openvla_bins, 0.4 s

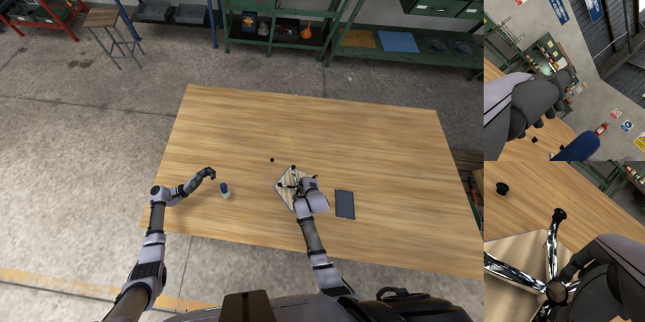R 319 144 871, 0 37 93, 26 -90 35, 12, tips 15 27 124, 22 63 125, 5 45 63, -12 42 56, -28 40 51. L -127 103 720, 97 18 -16, -21 96 -16, 0, tips 65 -96 79, 24 -81 105, 5 -84 111, -14 -78 106, -33 -69 91. Base. Camera 890, 0 -36 -93

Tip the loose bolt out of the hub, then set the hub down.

128 127 127 128 128 128 0 128 128 128 128 128 128 128 128 128 128 128 128 128 128 128 128 128 128 128 128 128 0 128 128 128 128 128 128 128 128 128 128 128 128 128 128 128 128 128 128
